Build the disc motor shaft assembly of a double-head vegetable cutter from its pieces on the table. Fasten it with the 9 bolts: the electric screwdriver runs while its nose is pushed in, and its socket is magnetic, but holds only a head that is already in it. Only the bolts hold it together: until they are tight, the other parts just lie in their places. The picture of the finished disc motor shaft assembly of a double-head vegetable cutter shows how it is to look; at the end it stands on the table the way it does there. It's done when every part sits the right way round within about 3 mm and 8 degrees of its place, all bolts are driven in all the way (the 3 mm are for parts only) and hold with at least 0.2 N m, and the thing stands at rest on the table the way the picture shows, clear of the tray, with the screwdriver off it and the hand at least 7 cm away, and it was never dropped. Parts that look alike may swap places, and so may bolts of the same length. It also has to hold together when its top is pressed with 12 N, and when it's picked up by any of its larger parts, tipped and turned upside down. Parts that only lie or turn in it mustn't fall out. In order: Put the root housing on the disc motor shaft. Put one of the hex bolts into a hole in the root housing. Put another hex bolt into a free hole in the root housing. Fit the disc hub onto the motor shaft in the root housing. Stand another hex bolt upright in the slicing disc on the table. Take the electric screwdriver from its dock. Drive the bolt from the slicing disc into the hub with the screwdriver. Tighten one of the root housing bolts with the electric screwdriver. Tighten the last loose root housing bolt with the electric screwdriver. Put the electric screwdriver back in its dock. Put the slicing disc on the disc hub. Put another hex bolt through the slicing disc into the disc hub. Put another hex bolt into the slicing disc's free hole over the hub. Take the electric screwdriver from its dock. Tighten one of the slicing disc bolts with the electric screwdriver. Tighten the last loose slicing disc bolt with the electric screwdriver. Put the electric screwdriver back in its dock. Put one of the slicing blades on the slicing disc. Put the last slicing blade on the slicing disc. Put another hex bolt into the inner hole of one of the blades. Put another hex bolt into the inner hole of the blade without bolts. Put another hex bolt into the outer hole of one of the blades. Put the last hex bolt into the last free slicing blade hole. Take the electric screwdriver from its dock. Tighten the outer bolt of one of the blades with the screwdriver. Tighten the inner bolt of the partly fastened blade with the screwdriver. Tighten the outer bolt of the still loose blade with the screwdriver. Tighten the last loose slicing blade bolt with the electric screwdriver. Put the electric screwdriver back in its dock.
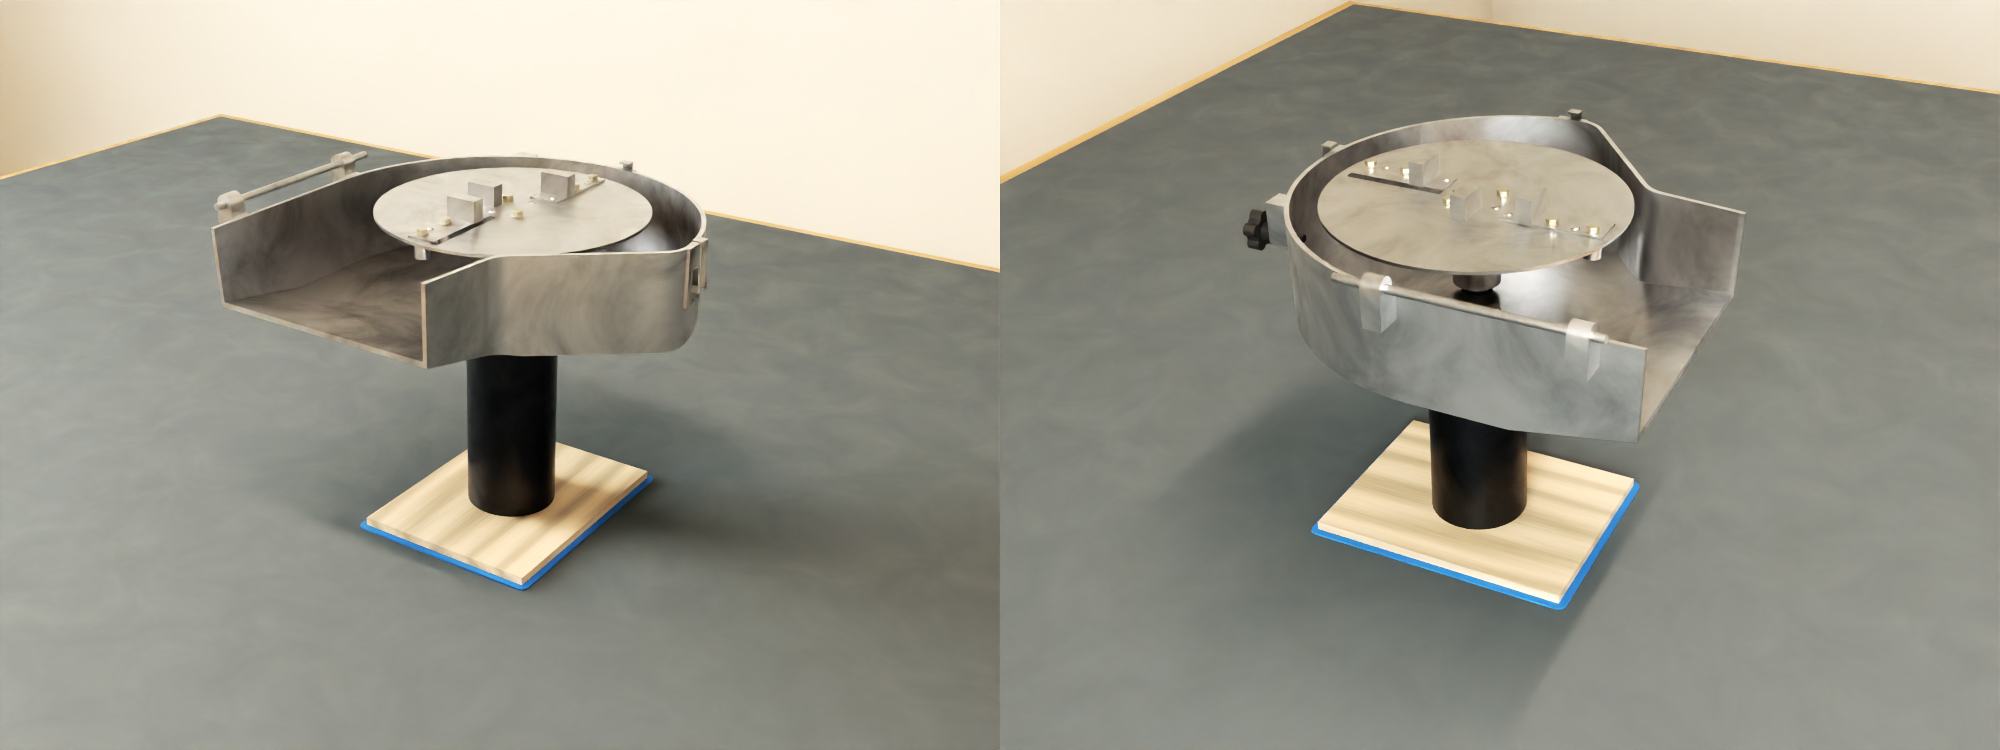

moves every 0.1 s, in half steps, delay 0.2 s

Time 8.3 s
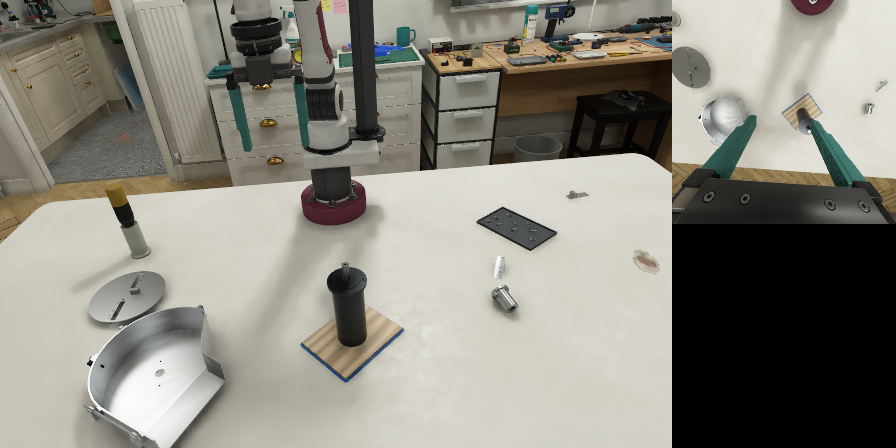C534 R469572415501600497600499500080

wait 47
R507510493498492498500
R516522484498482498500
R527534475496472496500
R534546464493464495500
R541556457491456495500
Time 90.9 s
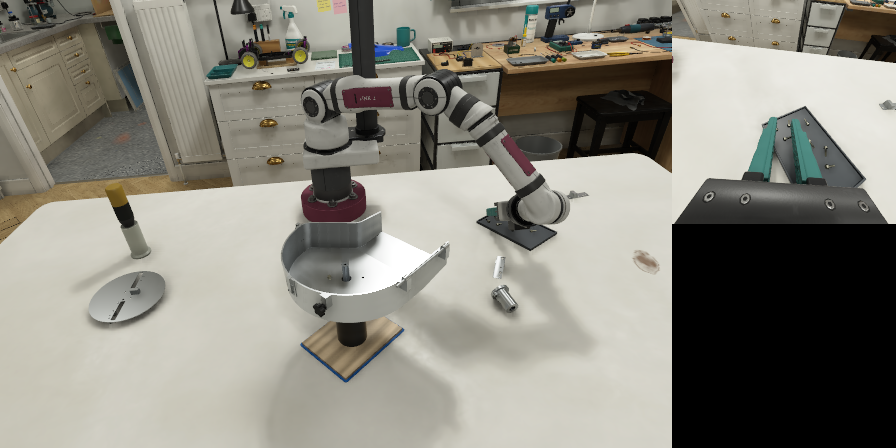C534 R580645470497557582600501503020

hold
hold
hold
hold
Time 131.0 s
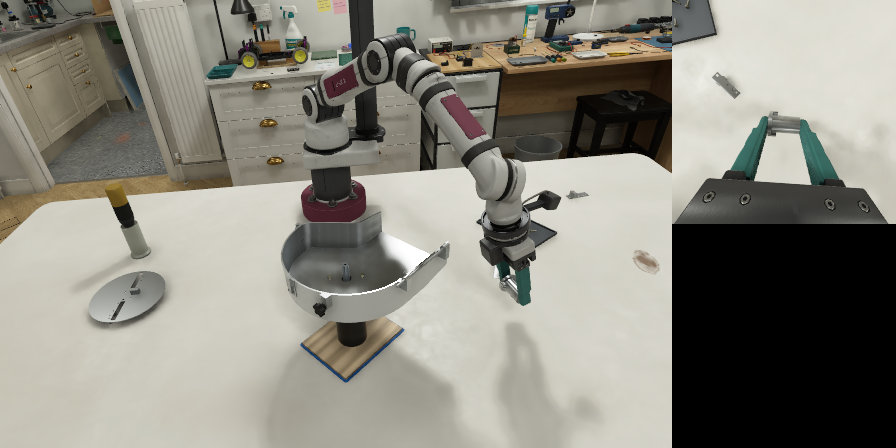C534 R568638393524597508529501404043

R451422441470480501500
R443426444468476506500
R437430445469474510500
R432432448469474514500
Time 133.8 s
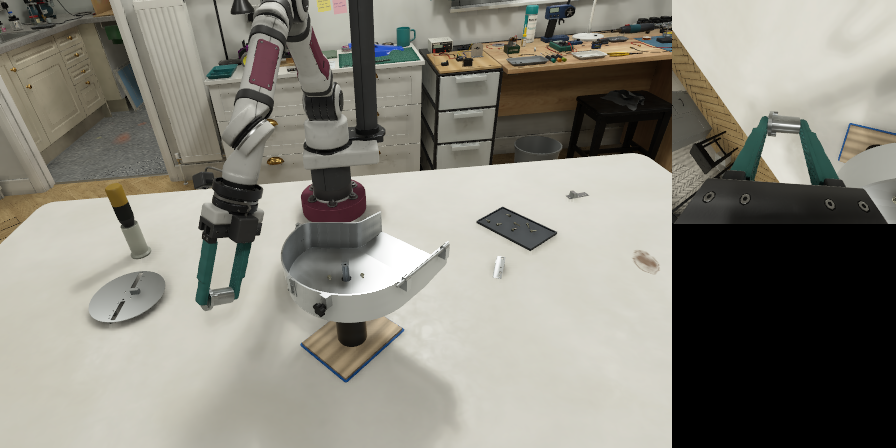C534 R440616375470590470563543565043

R449574564531478506500
R457576567529482505500
R469576566524488501500
R481570559522494499500
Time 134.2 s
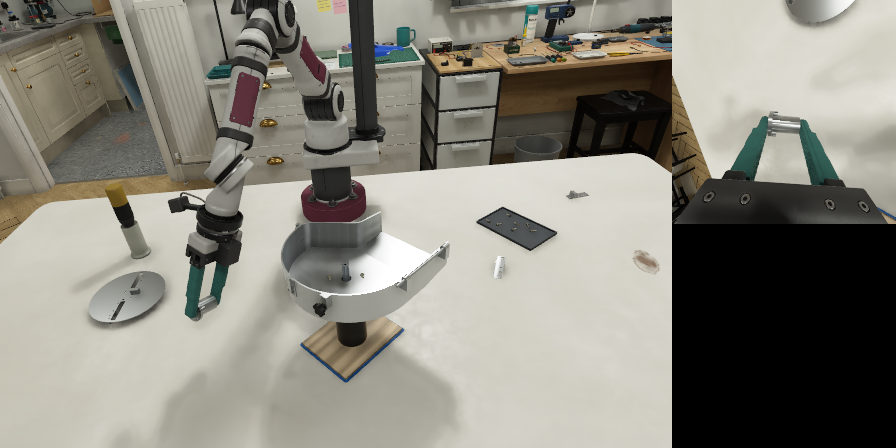C534 R427632388467593484545530584043

R489558546518498498500
R494548533512500499500
R498536518506500499500
R499524508502500500515
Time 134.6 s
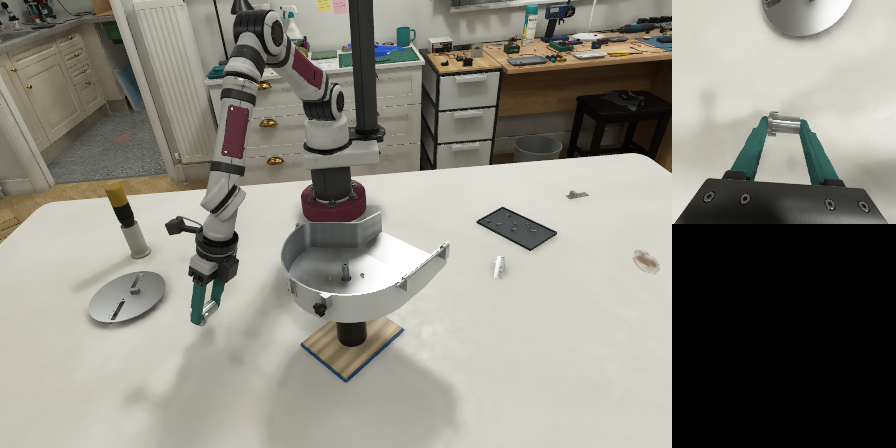C534 R422647400468595498540516590043

R500512504
hold
hold
hold
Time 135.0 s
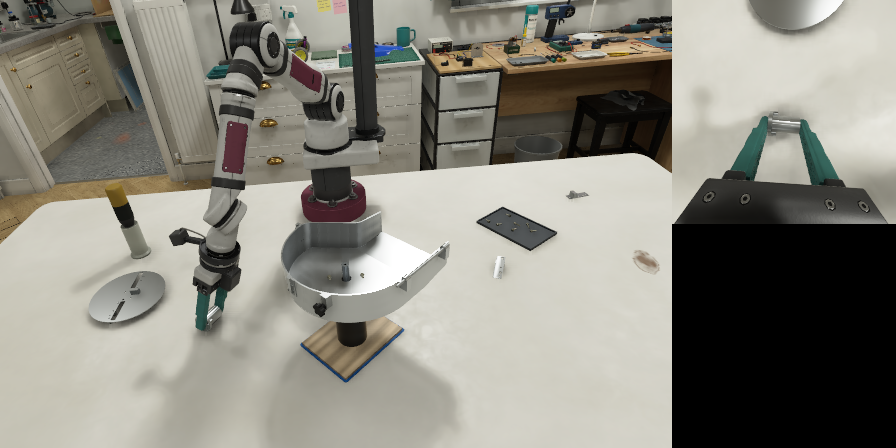C534 R422653403468595500540513591048

hold
hold
hold
hold
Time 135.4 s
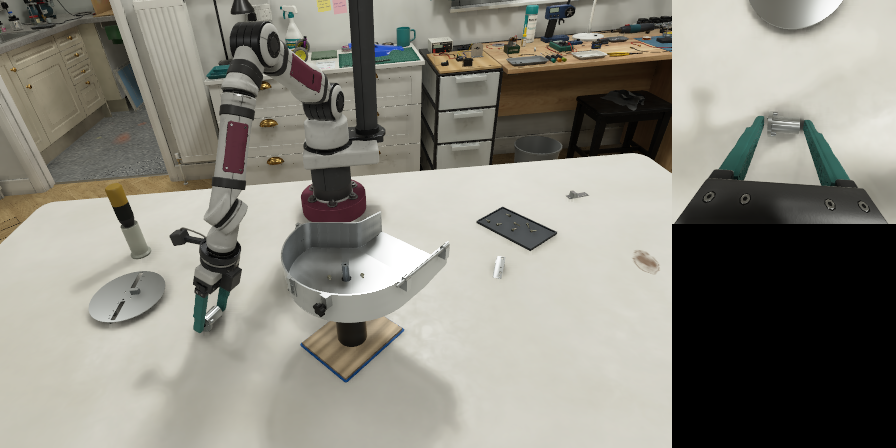C534 R422653403468595500540513591058

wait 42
R500490500500502498500
R500474500498504498500
R508470499487512495500
R518478496473524491506
R528486495462530488500
R536490498458532485513
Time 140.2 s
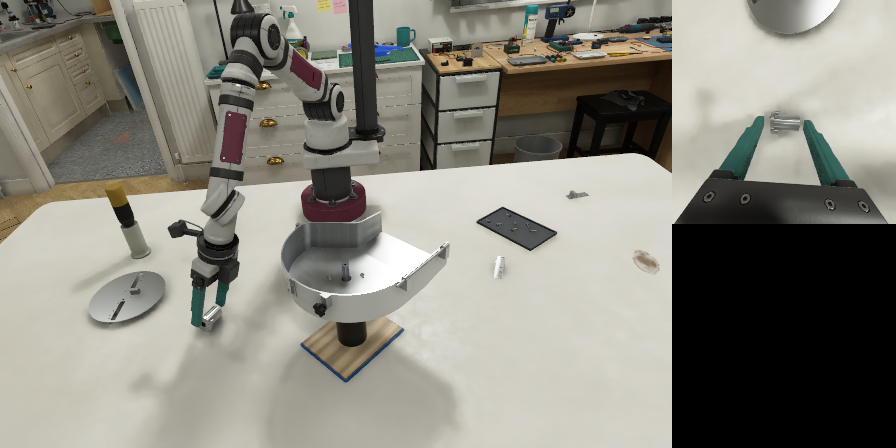C534 R423648403470595498545516588058

R540494501459532479500
R541500505463530474506
R541506507464530470500
R541510509466530466503
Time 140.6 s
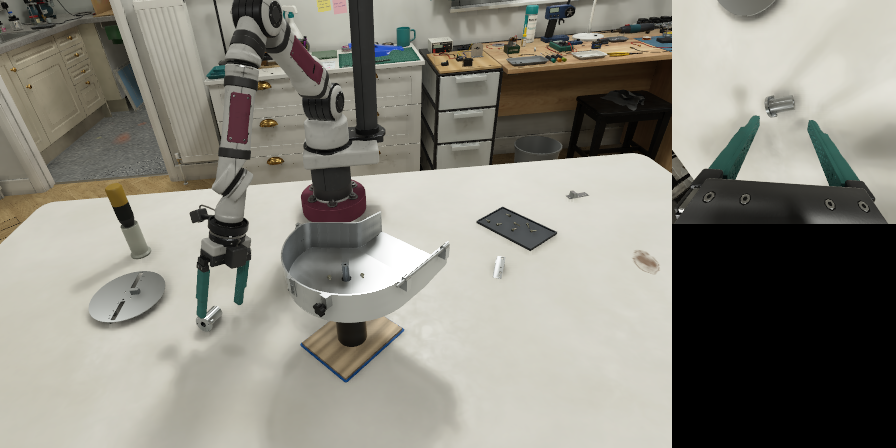C534 R430646402478594475566533567071

R543510507469528459500
R549510504472524451500
R547508503474520451500
R544500501477514454500
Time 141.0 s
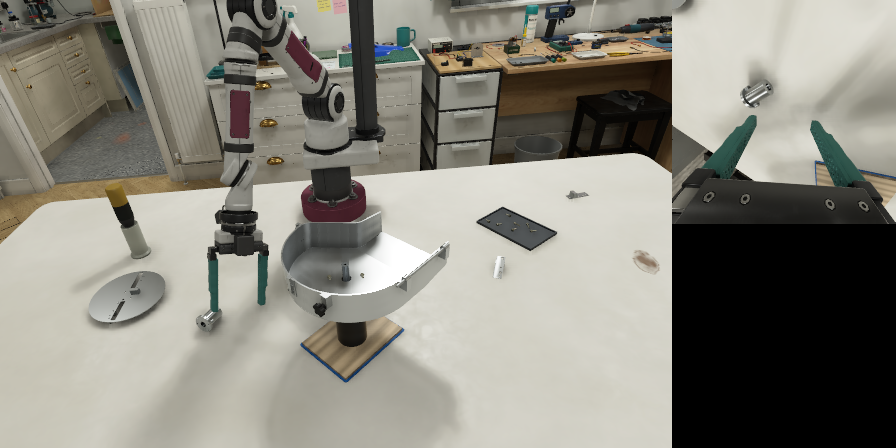C534 R439648404493589454587528541080

R538500498482508464500
R528506497485502476500
R516506496490500487500
hold
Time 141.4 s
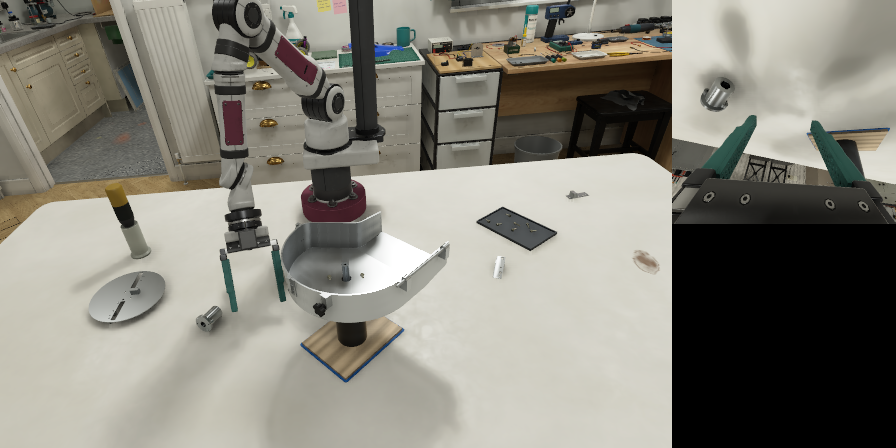C534 R450649404514578439596504527080

R500502500
hold
hold
hold
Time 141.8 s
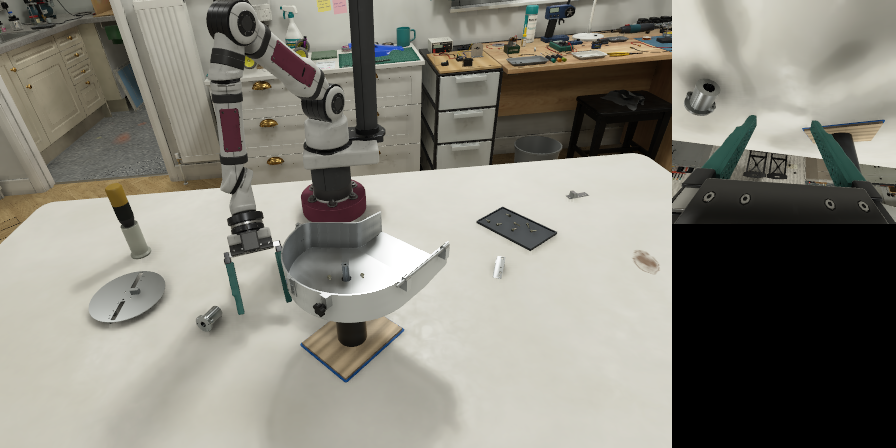C534 R452650403518575436596499527080

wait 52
R500498500
R494494503504506502500
R487490506511514507500
R474490503516520512500
R464490500520524518500
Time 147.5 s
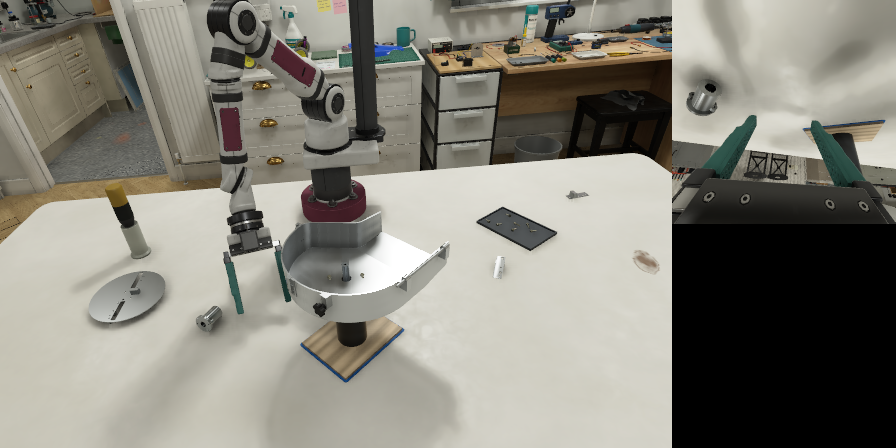C534 R451649403517576437597500525080

R458490499524530519500
R458488499528532517500
R468490500525528511500
R472492499521524508500
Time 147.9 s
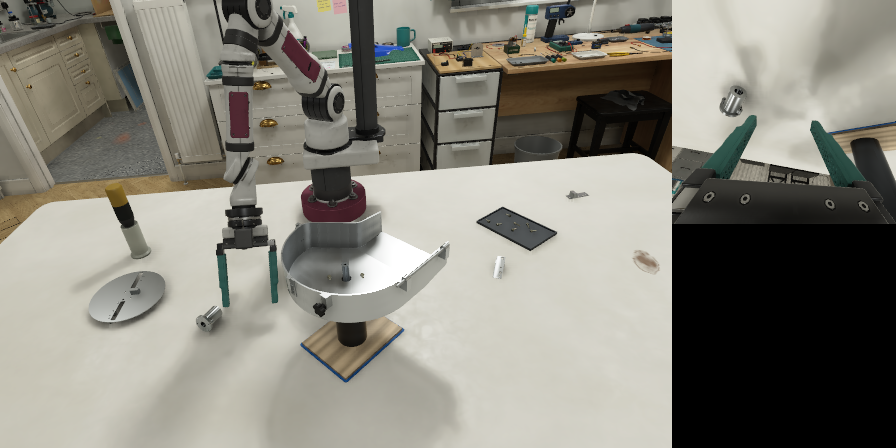C534 R444647404497585447599509508080

R478494501519520504492
R472496499520522500500
R464496498525528493485
R460498499527530487500
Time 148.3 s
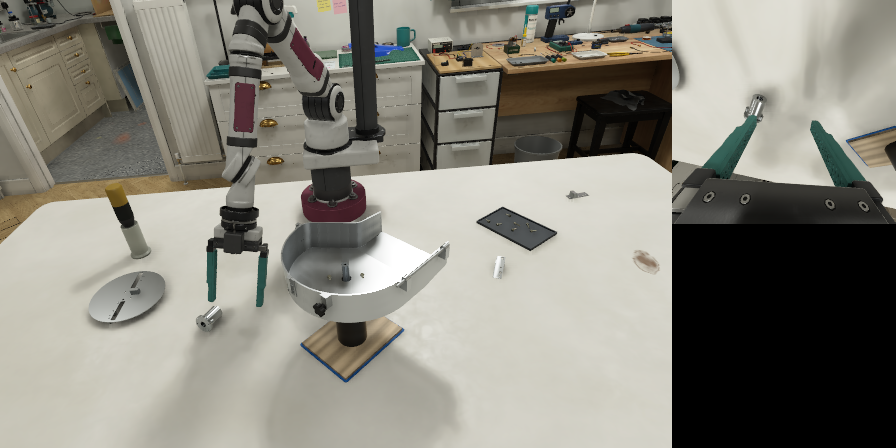C534 R438645405482592464598515491079

R458502503526530483492
R462502504522528479500
R472498503516522480500
R484498500510514483500
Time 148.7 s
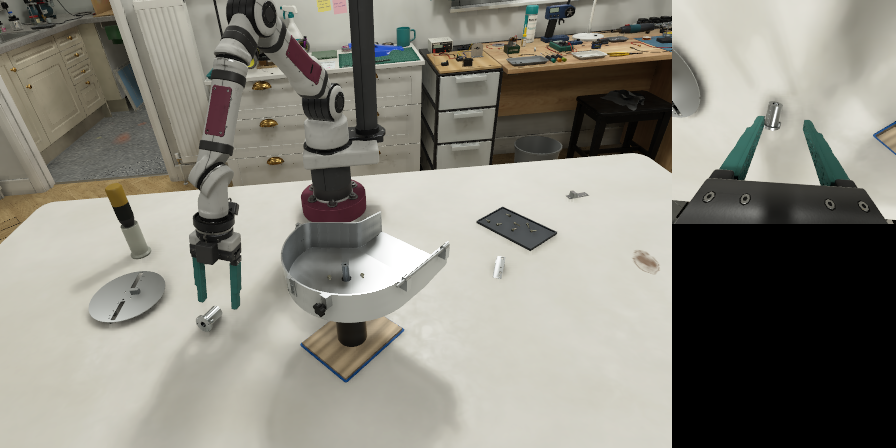C534 R430645405486598486595509472056

R490502497507508487500
R494504497505504493500
R498502500502502498500
hold
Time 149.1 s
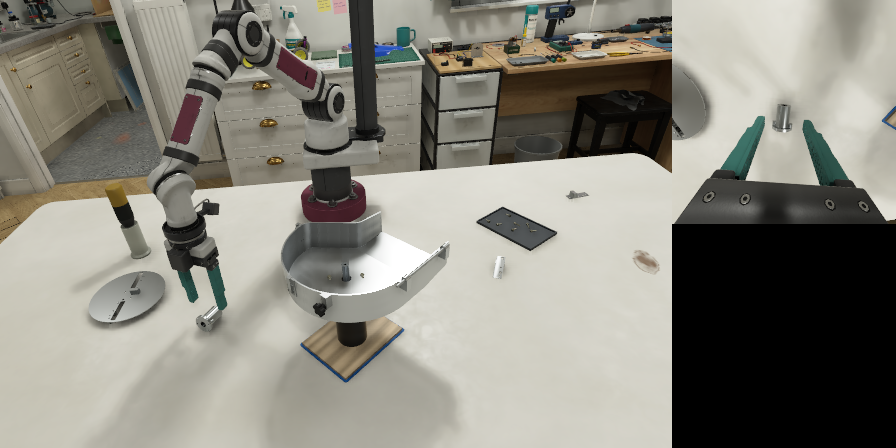C534 R426644405499600496592500461056

hold
hold
hold
hold
hold
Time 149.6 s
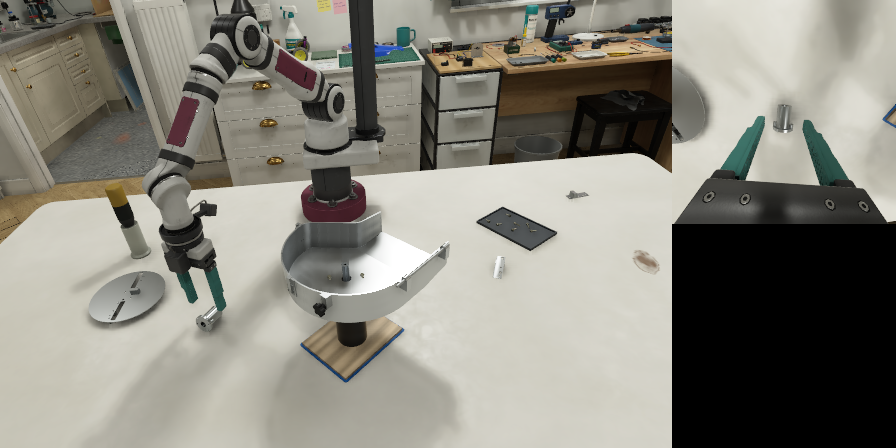C534 R426644405500600497592499460056

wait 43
R500502500500500500488
R498514498
R498526498
R498534500500500502500
R500538500
R500532500
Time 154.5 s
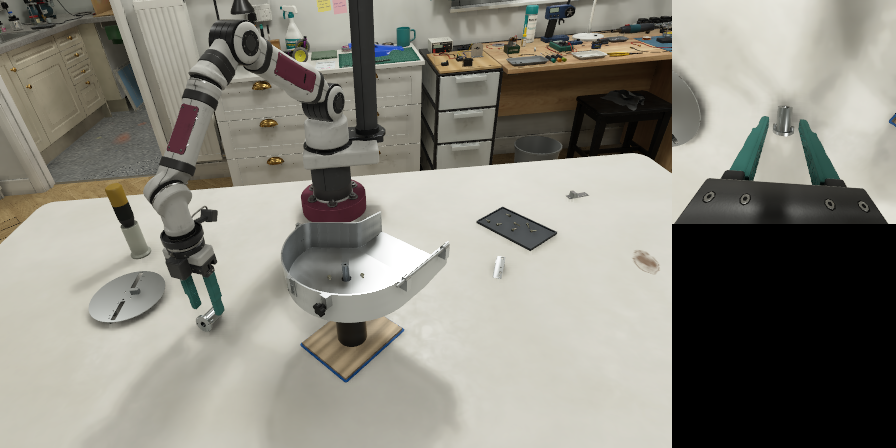C534 R426648405500600497592499460044

R500520500
R500510500
hold
R500500500
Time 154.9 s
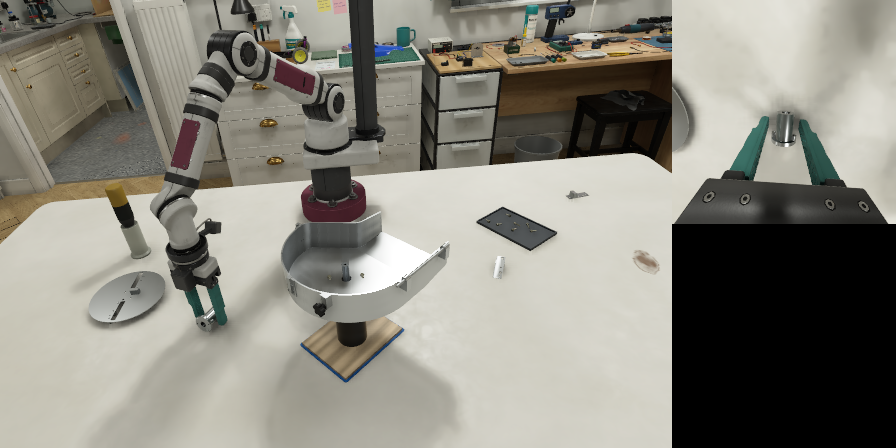C534 R425654405499600497592500460044

R500498500500500500460
R500500500500500500460
R500500500500500500460
R500500500500500500465
hold
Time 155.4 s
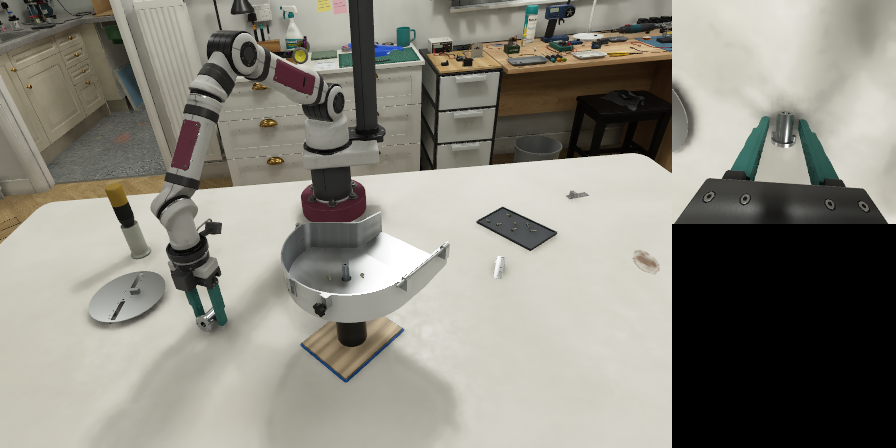C534 R426654405499600497592500460035

hold
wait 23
R500496500
R496486502498496500500
R493480505498488500500
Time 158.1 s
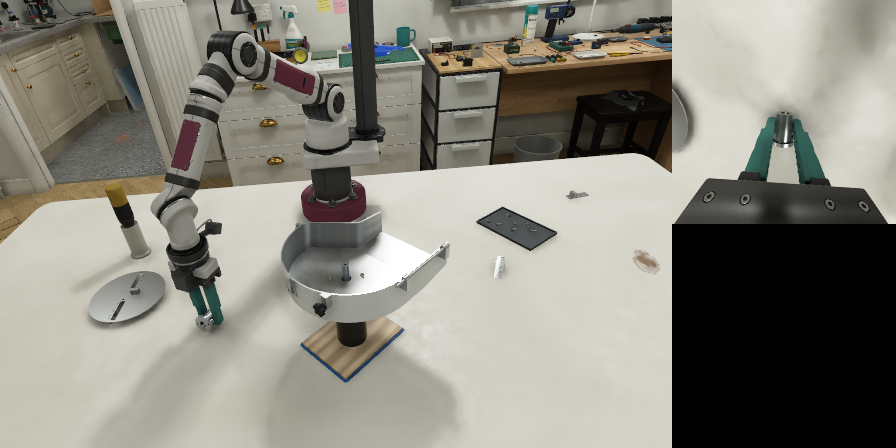C534 R426654405499600497592500460024

R487482508500476500500
R483490512500466502500
R476496515498458502500
R472498519498452504500
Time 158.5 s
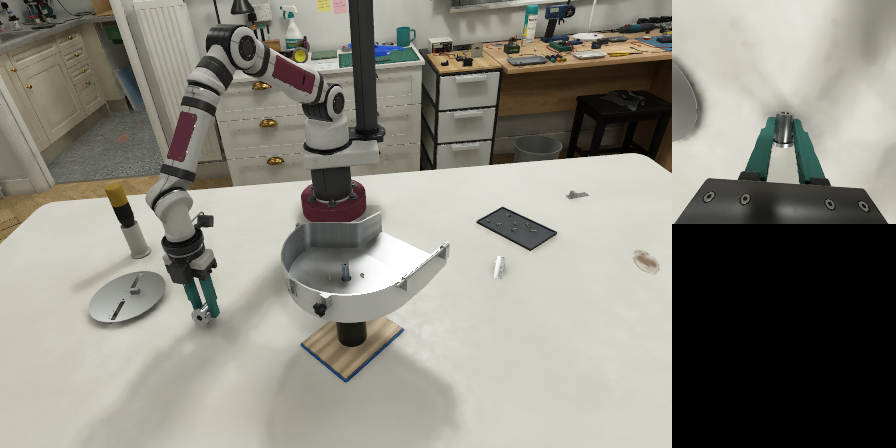C534 R423651406499600497596500473024

R472498519500450504500
R470498520500448504500
R470498520500448504500
R470498520498450504500
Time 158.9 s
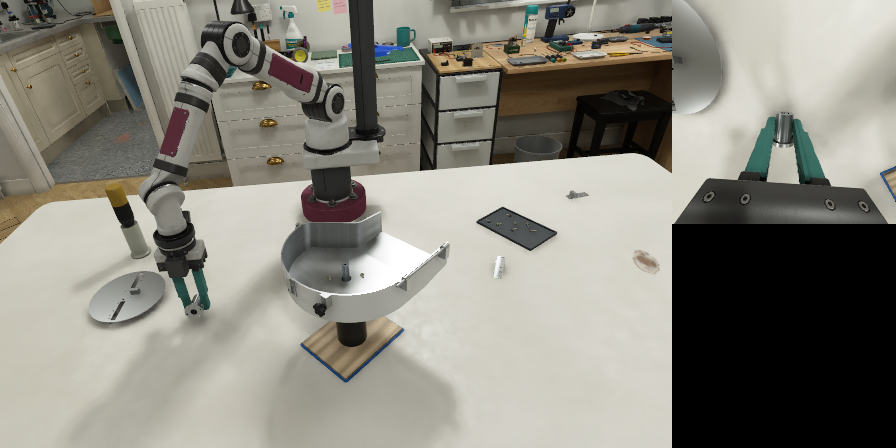C534 R416651410499600495600502509024

R472500521500452504500
R476502519500456504500
R482506514500466504500
R485512510500476504500
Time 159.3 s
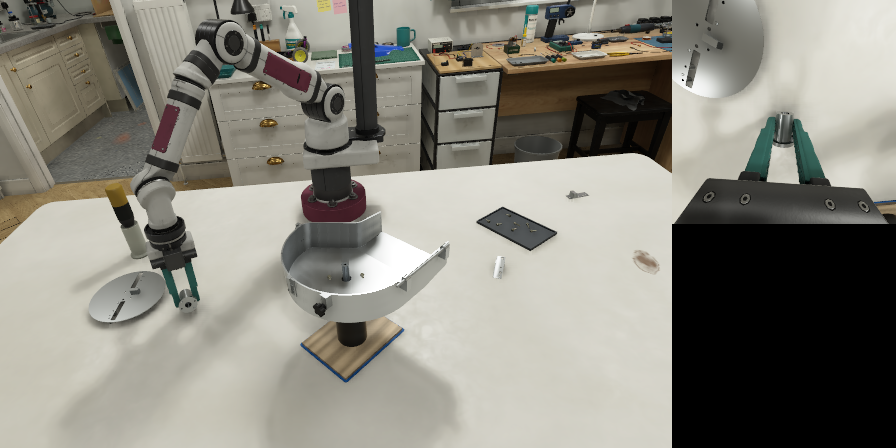C534 R409651414498600495589504545024

R493518505500486502500
R498518502500496500520
R500510500
hold
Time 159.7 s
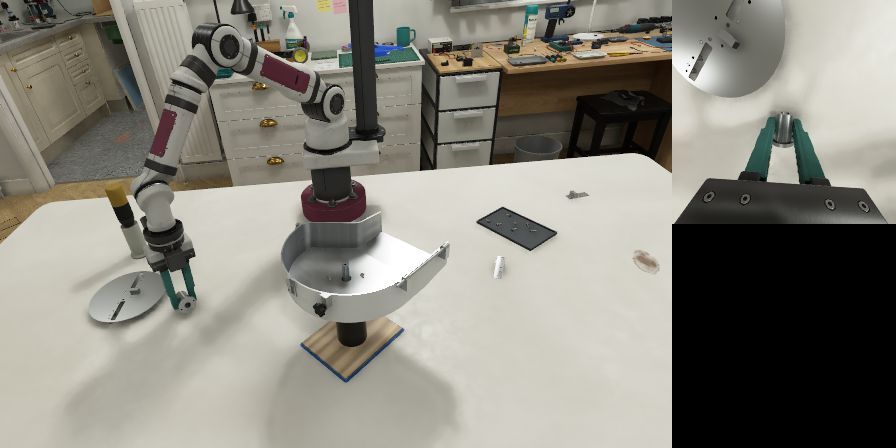C534 R406654416497600494581506559024

hold
hold
hold
hold
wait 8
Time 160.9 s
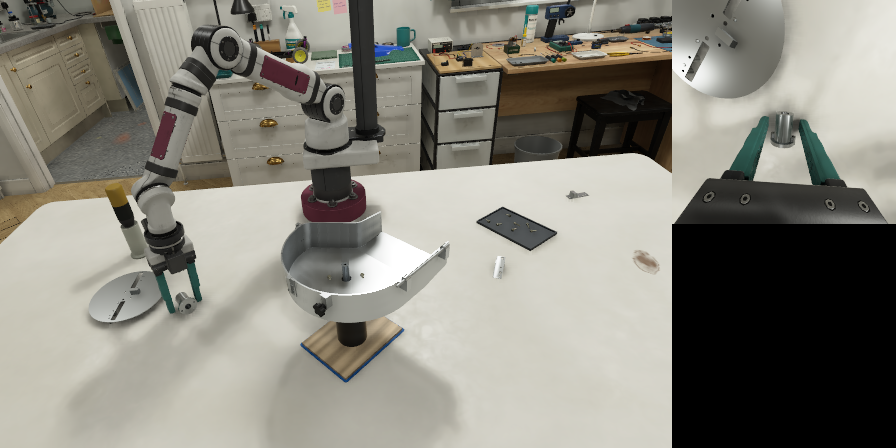C534 R406655416497600494581506559044

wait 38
R500490500
R500470500
R502458500506496501500
R504454498519492504500
R503462494533490508504
R501478490544488513500
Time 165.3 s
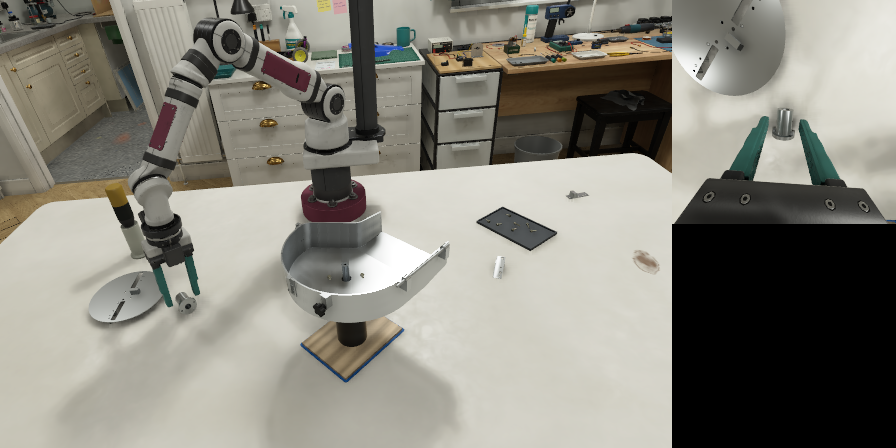C534 R407649416497600496580505560044

R499492490550490518508
R501500492553494524500
R505502491552500530505
R509502491547504539500
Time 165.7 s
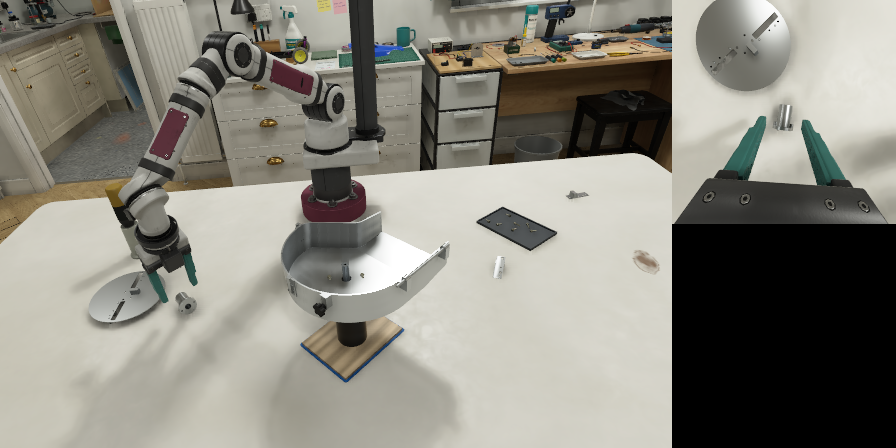C534 R407643414487596525575493565052

R513502492541504542500
R517500490533504542500
R515504490522504538500
R509510491515500526500
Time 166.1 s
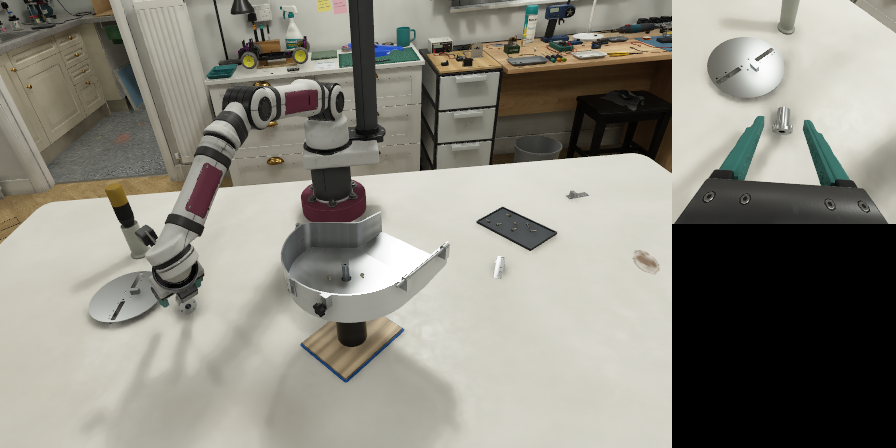C534 R409642412466575556579491561057

R503510494508498515500
R502506496
hold
hold
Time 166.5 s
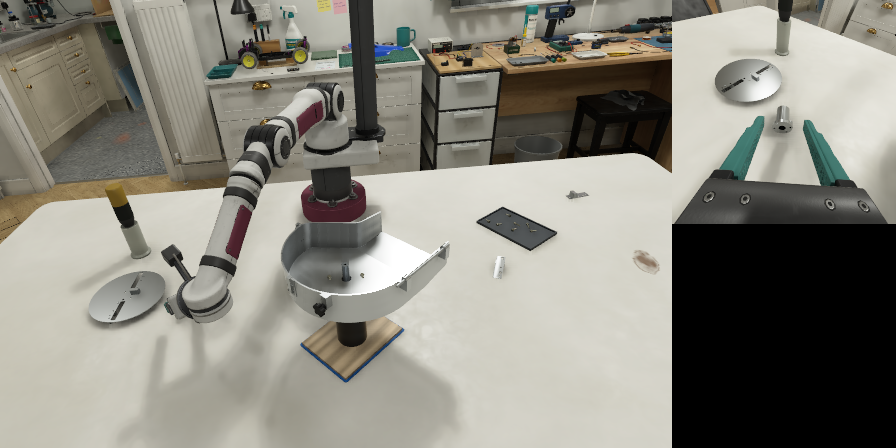C534 R411642410452559565581500559057

hold
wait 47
R498506502500500502489
R495516507498500502500
R491526511498500502500
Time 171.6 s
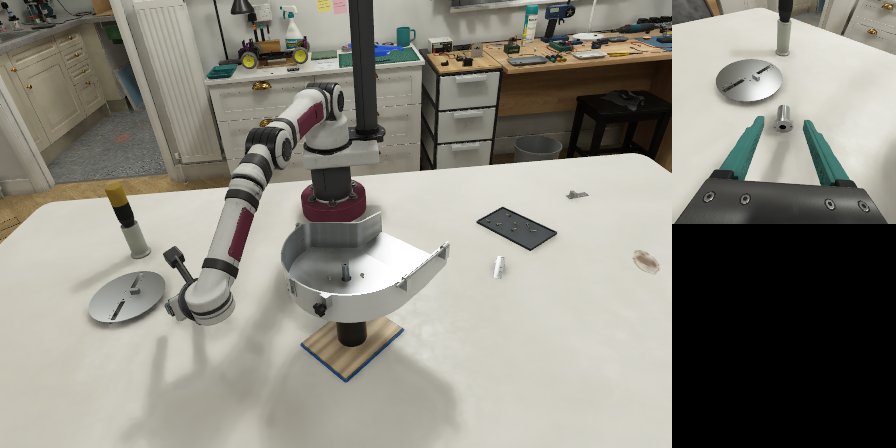C534 R411643410452559565580500559057

R489530511498500502500
R489528509
R491522509
R495512507
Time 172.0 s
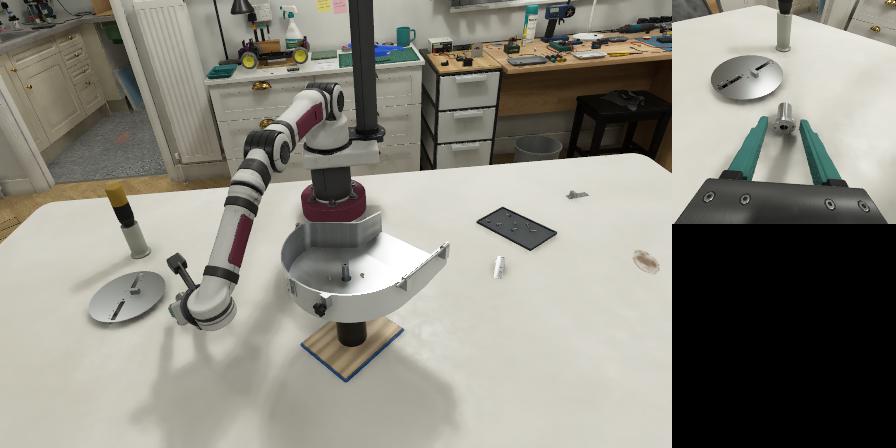C534 R409648412451559564581502559046

R498504502
hold
R500500500500500500460
R500500500500500500460
R500500500500500500460
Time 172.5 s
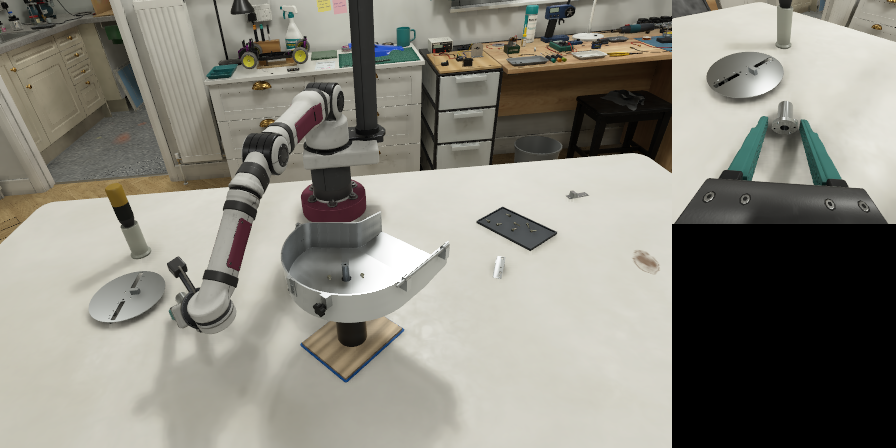C534 R408651413451559564580502559046

hold
R500500500500500500490
R500500500500500500490
R500500500500500500490
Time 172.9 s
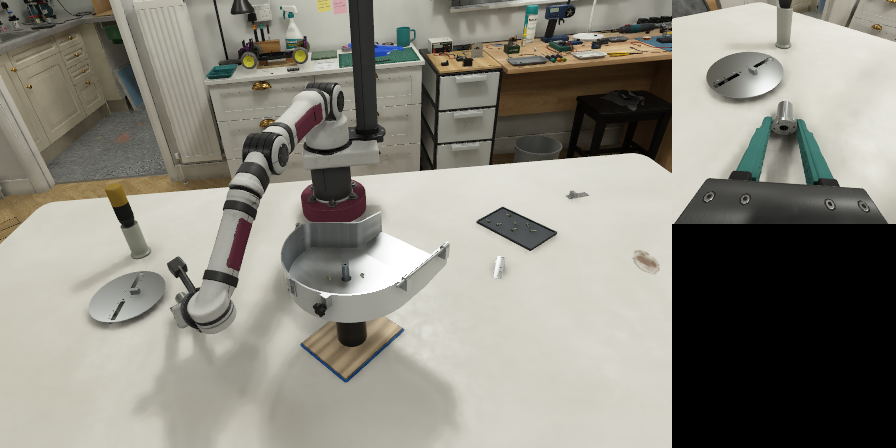C534 R408651413451559564581502559035

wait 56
R502496500
R508480501500502498500
R520462498499502492500
R541448493496504482500
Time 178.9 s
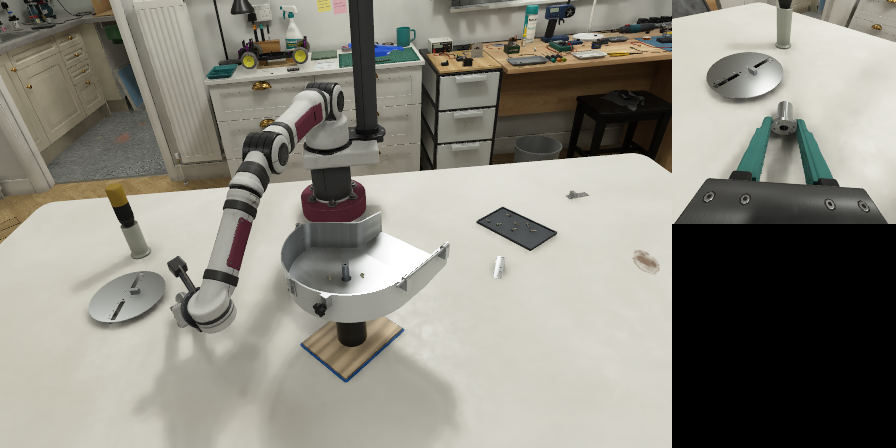C534 R409650413451559564581502559035

R561440487493504477500
R572432480489502471500
R573424473484502470500
R573420469480500468500
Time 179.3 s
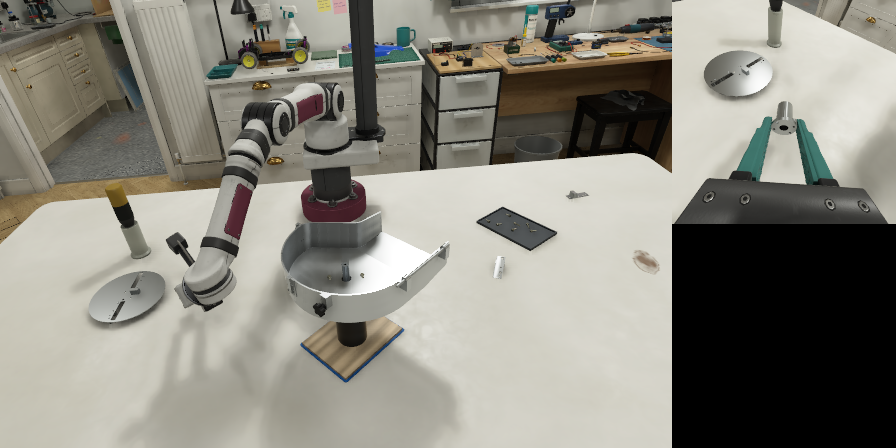C534 R419639411461568562581494558035

R571418468476496469500
R567418468474492469500
R569416468474490469500
R571416468472488469500
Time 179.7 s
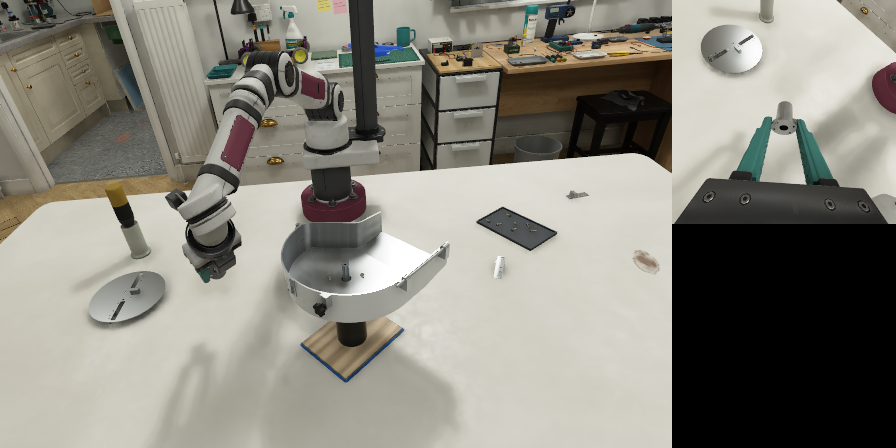C534 R434622404477585548577486562035

R571418472470486467500
R573422473468484465500
R581430472465480462500
R594442473467476458500
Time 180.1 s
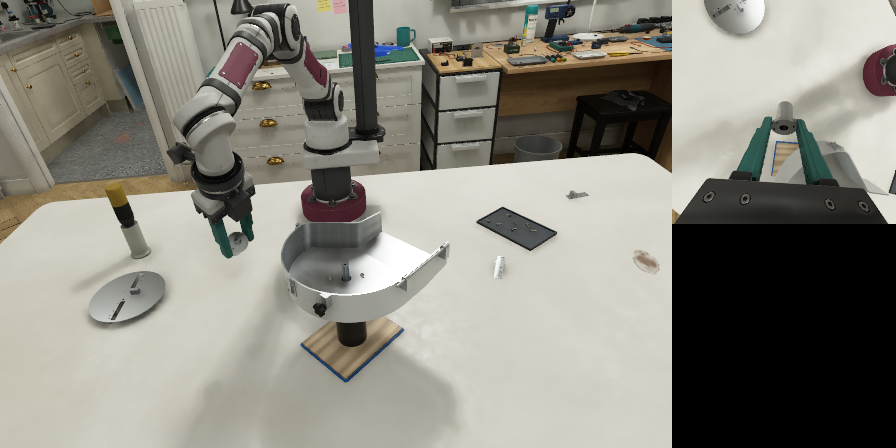C534 R449605398495596526566484573035

R606458474468476453500
R614486473474478451500
R612508473480482452500
R599522472487488459500
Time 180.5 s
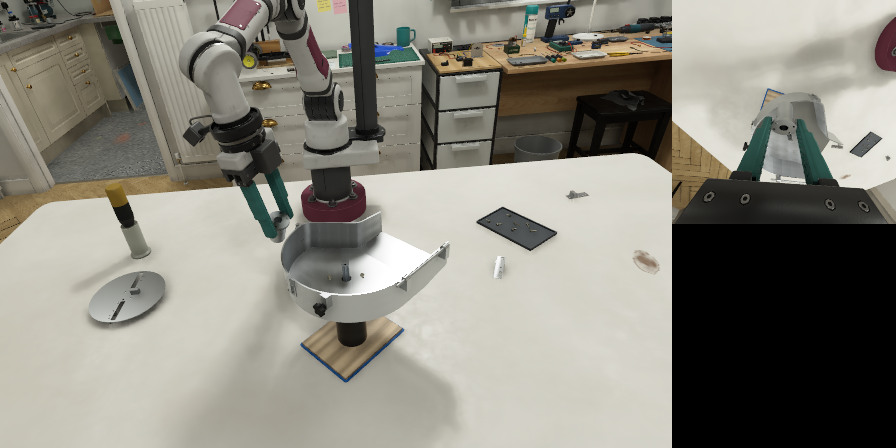C534 R470595391523597504547485587035

R578528477492494469500
R545530485494498483500
R517528492497500492500
R506516495
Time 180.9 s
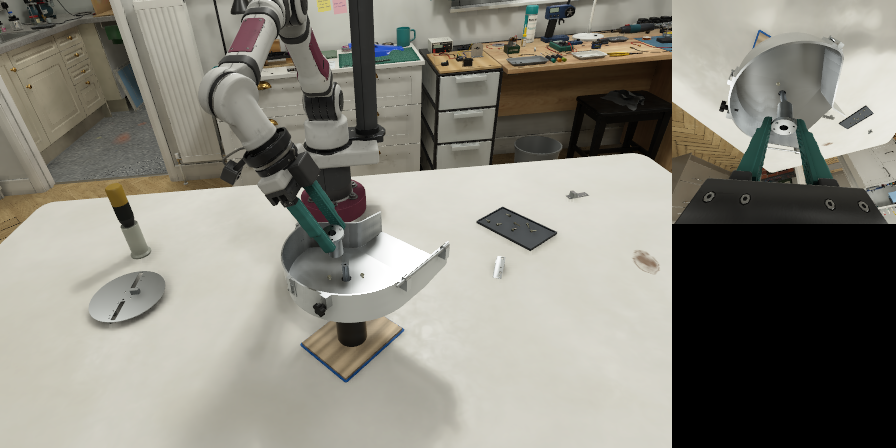C534 R490601386547588500535481592035

hold
hold
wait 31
R500502502500498500500
R502508502500498502500
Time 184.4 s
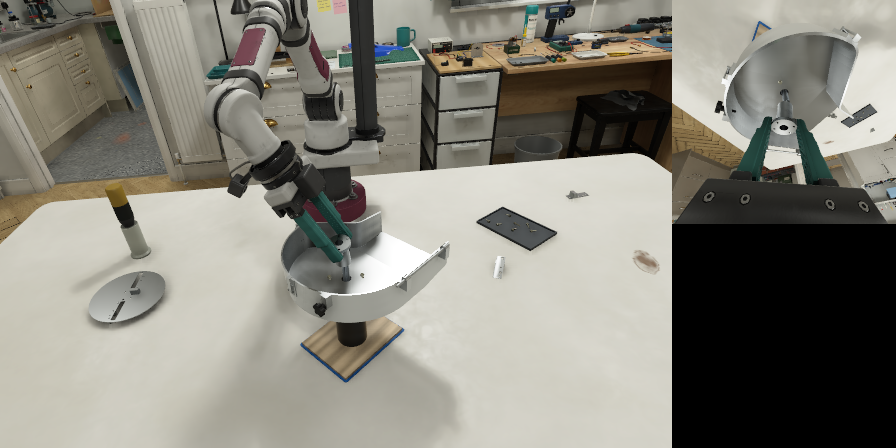C534 R491604385549587499535481592035

R502510500
R500508500
R500506500
R500506500
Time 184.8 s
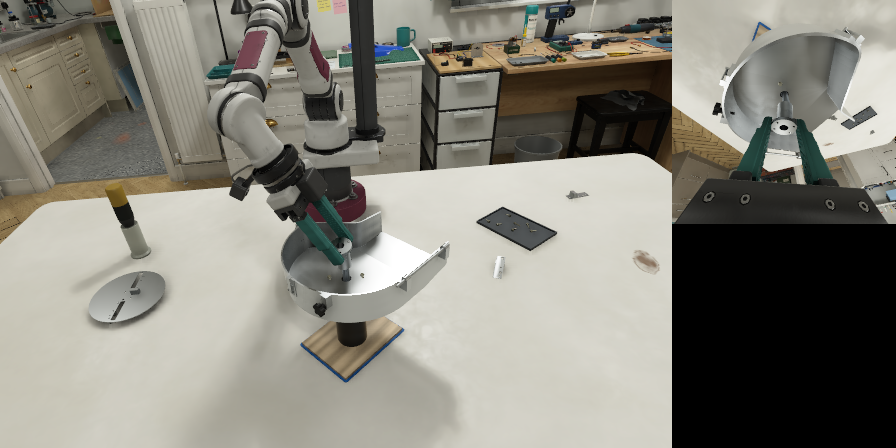C534 R492606385548588500534481592035

R500504502
hold
R502502504
R503502506
